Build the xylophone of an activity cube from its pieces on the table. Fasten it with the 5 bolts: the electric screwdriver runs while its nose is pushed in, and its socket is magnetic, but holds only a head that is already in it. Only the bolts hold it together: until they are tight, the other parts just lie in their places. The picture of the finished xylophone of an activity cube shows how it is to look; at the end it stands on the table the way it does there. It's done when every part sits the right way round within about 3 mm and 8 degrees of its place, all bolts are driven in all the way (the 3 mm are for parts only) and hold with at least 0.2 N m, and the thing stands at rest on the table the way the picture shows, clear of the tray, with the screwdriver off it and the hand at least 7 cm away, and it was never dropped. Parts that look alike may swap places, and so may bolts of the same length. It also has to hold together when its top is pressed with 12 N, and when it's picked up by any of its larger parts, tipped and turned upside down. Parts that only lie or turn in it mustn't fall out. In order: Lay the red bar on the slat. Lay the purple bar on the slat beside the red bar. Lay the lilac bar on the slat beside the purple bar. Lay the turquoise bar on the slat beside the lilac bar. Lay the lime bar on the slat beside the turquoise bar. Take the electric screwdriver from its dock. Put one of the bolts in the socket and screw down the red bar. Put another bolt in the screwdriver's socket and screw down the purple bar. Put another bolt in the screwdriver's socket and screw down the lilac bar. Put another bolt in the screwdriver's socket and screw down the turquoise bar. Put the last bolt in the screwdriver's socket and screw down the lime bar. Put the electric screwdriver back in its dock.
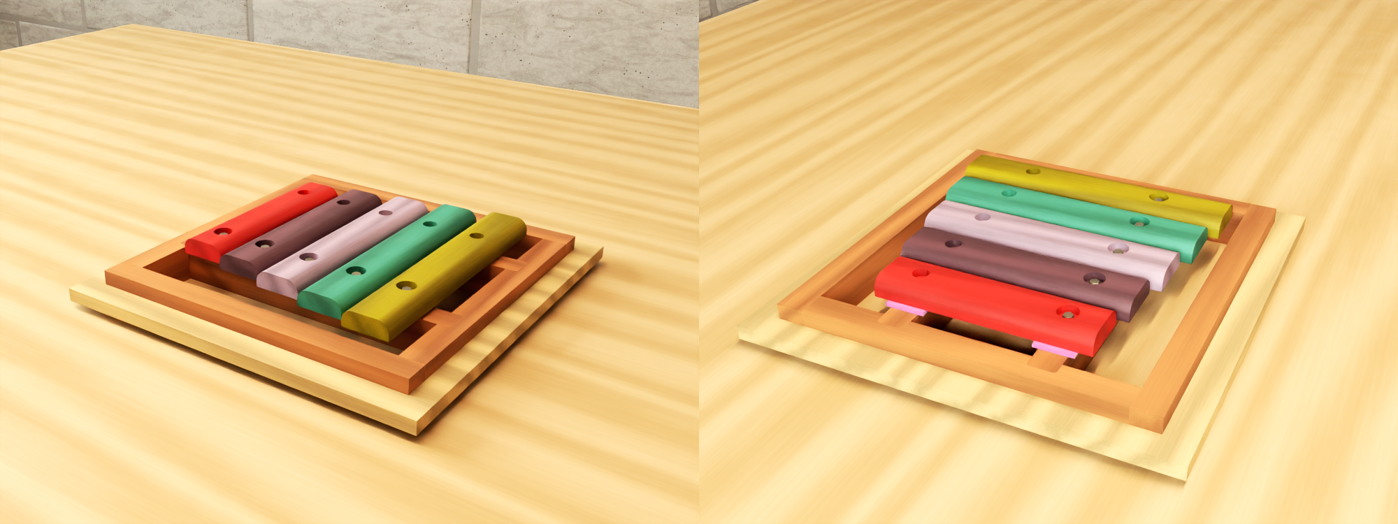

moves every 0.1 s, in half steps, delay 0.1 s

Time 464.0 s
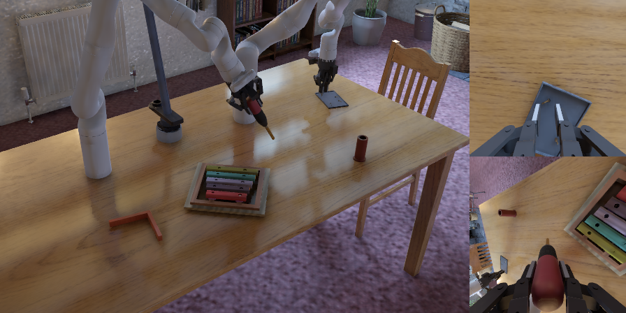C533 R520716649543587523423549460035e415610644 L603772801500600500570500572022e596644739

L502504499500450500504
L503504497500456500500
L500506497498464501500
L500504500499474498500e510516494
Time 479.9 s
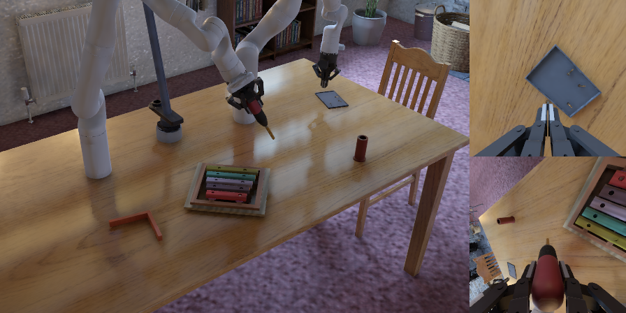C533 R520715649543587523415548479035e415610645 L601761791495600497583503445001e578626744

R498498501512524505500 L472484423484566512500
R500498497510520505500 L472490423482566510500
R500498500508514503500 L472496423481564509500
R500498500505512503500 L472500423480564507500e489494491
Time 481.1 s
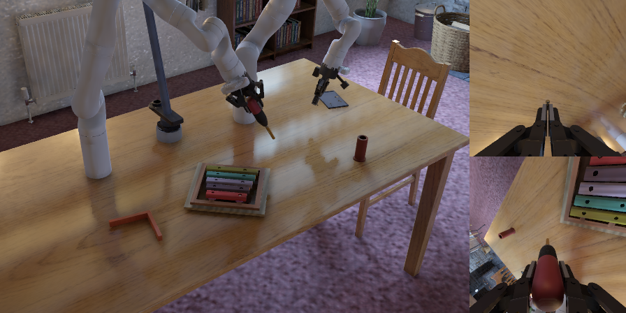C533 R520716649543587524410543506035e415610646 L584757738465592482453466418001e569620739

L472498423465556499500
L471500422465556499500
L472500423463556500500
L474500425462554499500
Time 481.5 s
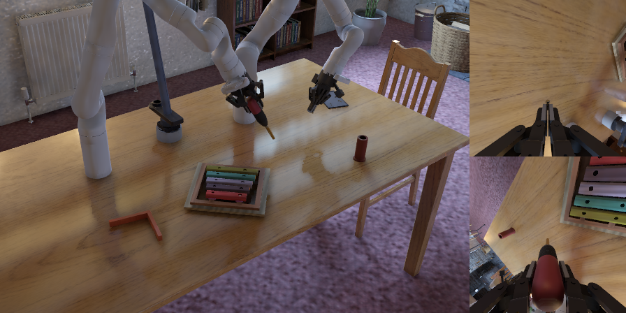C533 R520716649543587524410543506035e415610646 L577757722456587476425450456001e572622739

L474500425460554497500
L472498423459552496500
L471498424456552496500
L471500424455550494500
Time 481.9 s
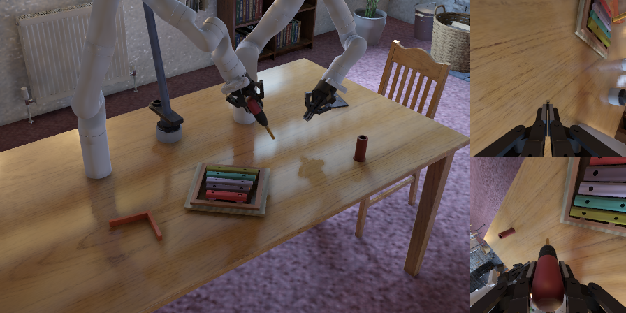C533 R520716649543587524410543506035e415610646 L572756708449581472416446498001e575624739

L471502424455548494500e533526498
L471500424454548493500
L466502426452546494500
L464502425451544493500
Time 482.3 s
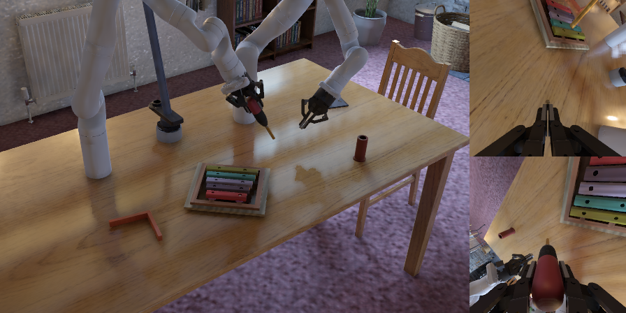C533 R520716649543587524410543506035e415610646 L565756690440573467424461551001e584631739

L462502427451544493500
L461500428450542491500
L451502432457536493500
L445504437465526494500
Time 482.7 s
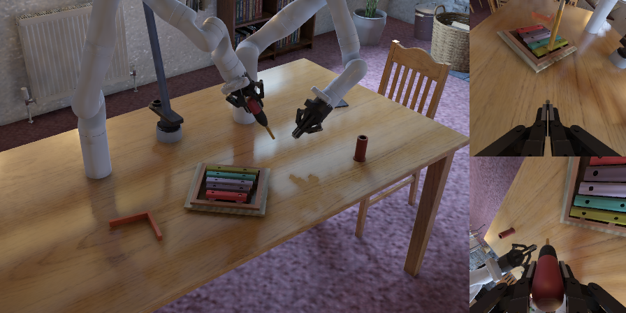C533 R520716649543587524410543506035e415610646 L557757674433564463444489582001e592640739

L446504451480514496500
L455504467492504497500e501506480
L469502480
L477500489500500500500
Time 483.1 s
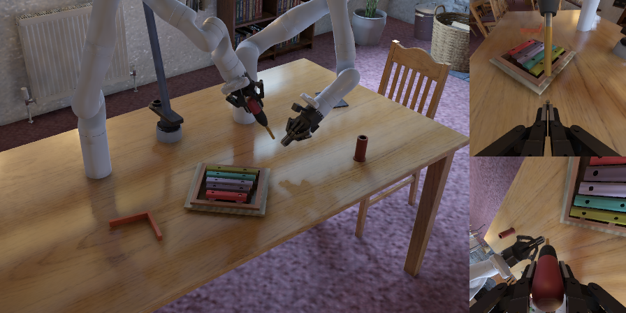C533 R520716649543587524410543506035e415610646 L547758665431561462453501588001e594642735

L490500495
hold
hold
hold
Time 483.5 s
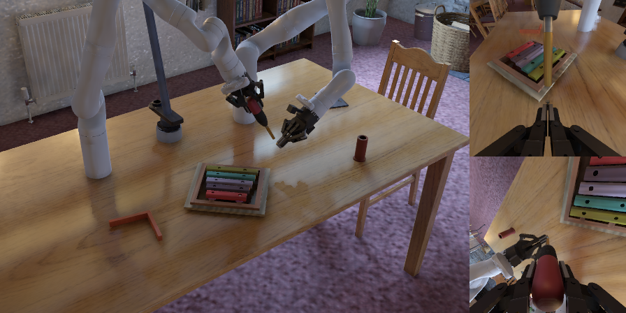C533 R520716649543587524410543506035e415610646 L544758664431561462453501588001e594642734

hold
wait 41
R501502502
R505508503
R507516505e515506508
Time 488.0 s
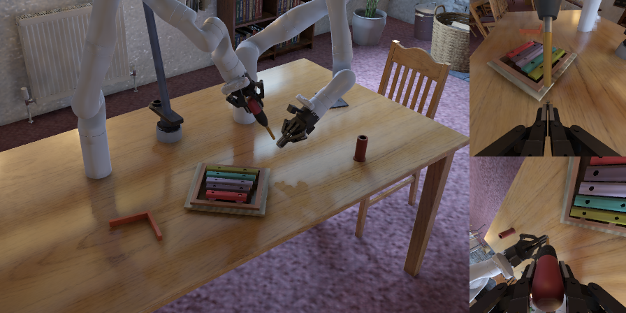C533 R520716649543587524410543506035e416610646 L544758664431561462453501588001e594642734

R507516505
R505512503
R505508503
R505508503
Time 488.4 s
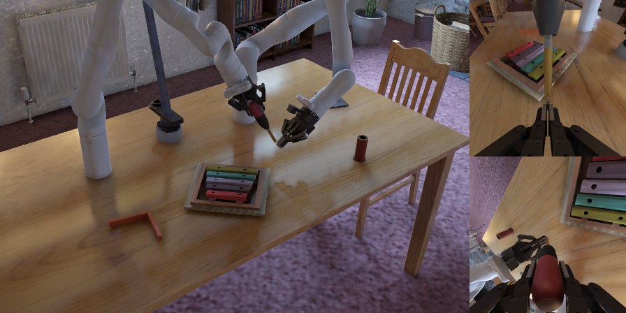C533 R522720650543587524410543506035e419611648 L544758664431561462453501588001e594642734

R504506502 L500498500
R503504500
hold
R500502500501502502500
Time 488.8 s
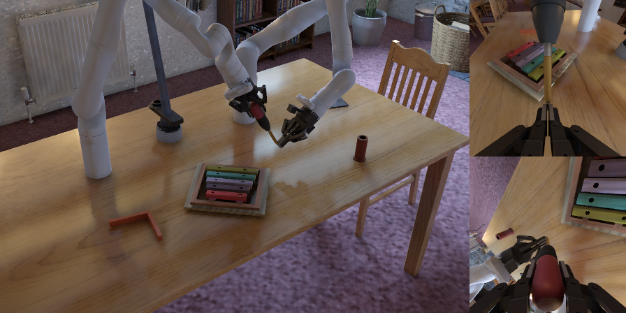C533 R522721651543587524410543506035e420611648 L544758664431561462453501588001e594642734

R503500500503504500500
R503500500500500500500
R500500500493488495500
hold
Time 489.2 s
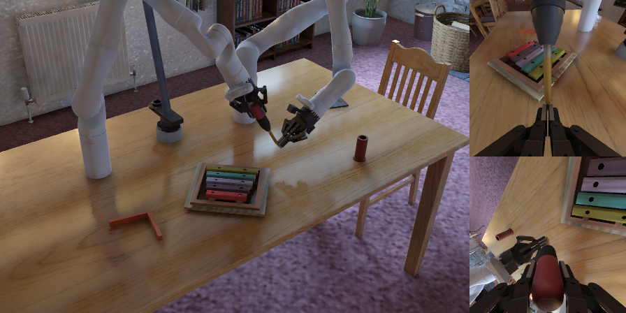C533 R523721651543587524410543506035e421612648 L544758664431561462452501588001e594642734

R500500500504506502500
R501500502511522506500
R503500503514526507500
hold
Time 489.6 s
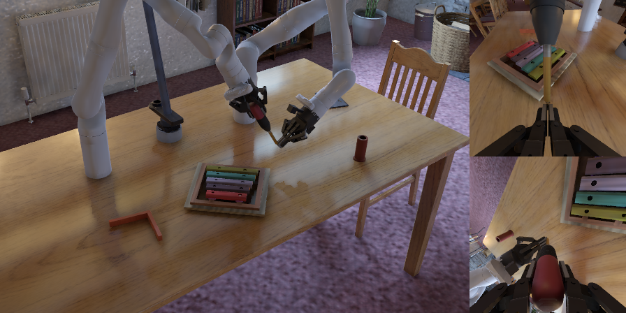C533 R523721651543587524410540516035e421612648 L544758664431562462452501588001e594642734

R501502502497494497500
R501502502490482495500
hold
hold
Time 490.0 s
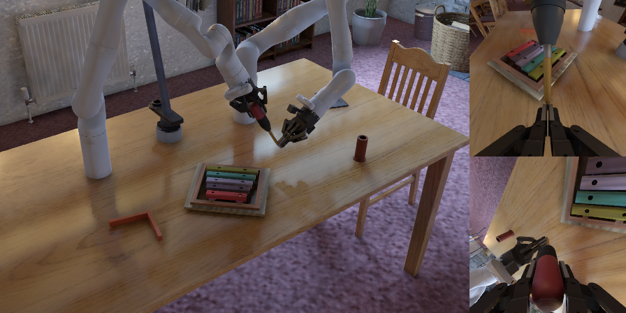C533 R523721651543587524410542509035e421612648 L544758664431562462452501588001e594642734

hold
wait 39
R499498498
R495492497
R490482495
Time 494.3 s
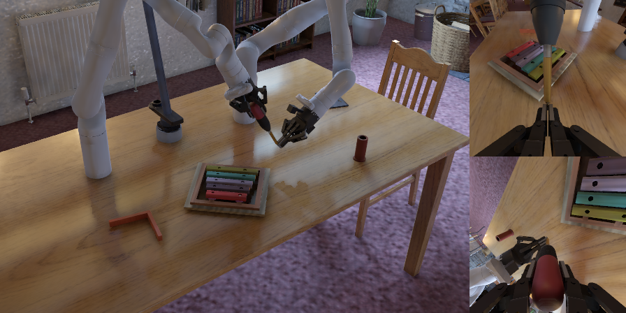C533 R522721651543587524410542509035e420611648 L544757664431561462453501588001e594642734

R488470492
R488468492
R490476495
R493488498 L500502500
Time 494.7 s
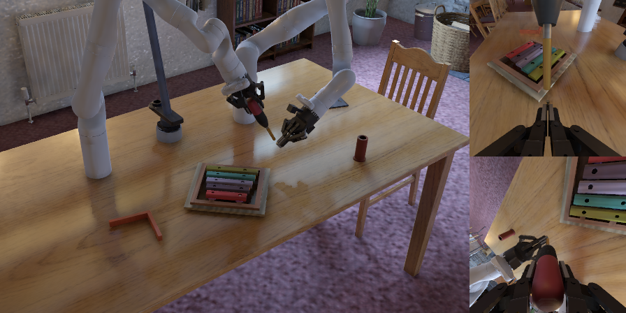C533 R520716649543587524410542509035e416610648 L544758664431561462453501588001e594642734

L500502500
R500496500
hold
hold
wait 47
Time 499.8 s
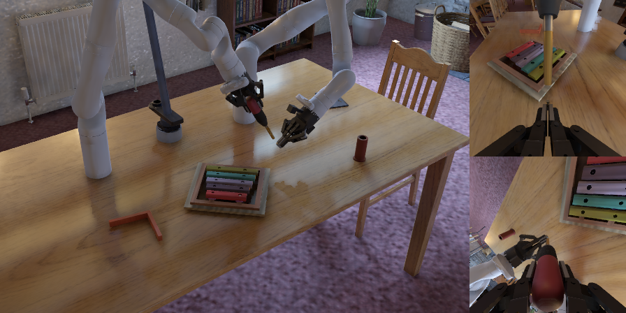C533 R519715649543587524410542509035e415610648 L544758664431561462453501588001e594642734

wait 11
R501502502
R505508503
R508516506
R508516506
R507514505
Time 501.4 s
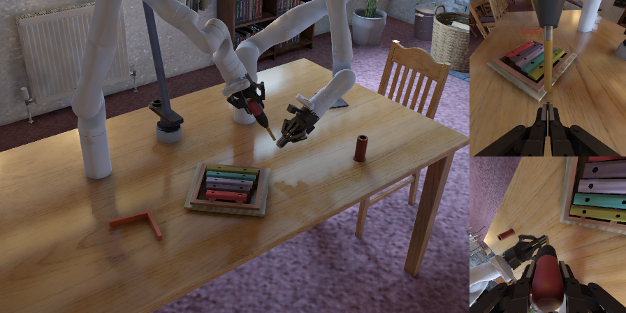C533 R521718650543587524410542509035e418611648 L544758664431561462453501588001e594642734

R505510503
R506508500 L500498500
R504506502
R503504500
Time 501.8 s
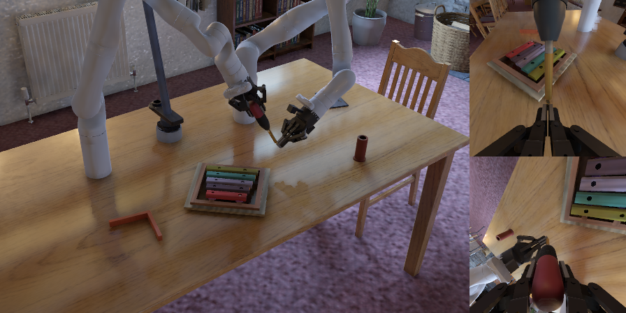C533 R522721651543587524410542509035e419611648 L544758664431561462453501588001e594642734

R503500500
R503500500
R503500500503502500500
R501502502499498498500
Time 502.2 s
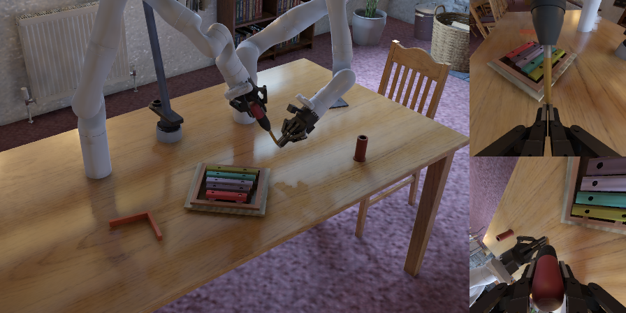C533 R523721651543587524410542509035e420611648 L544758664431561462453501588001e594642734

R500500500493486495500 L500500500
R500498500495490497500
R500498500505508503500
R498498501511522506500
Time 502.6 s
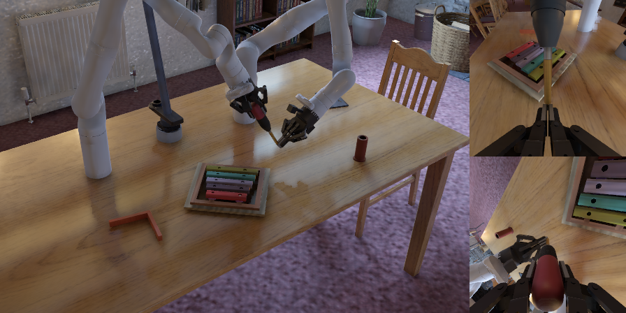C533 R523722651543587524410542507035e421612647 L544758664431561462453501588001e594642734

R498498501514526507500
R500498500508514503500
R500498500496492498500
R500498500490482495500
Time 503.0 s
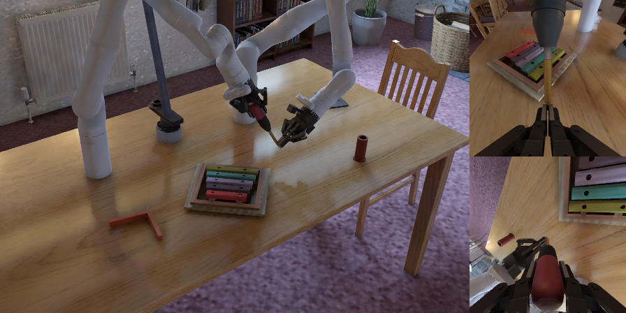C533 R523722651543587524410539518035e421612648 L544758664431561462453501588001e594642734

hold
hold
hold
hold
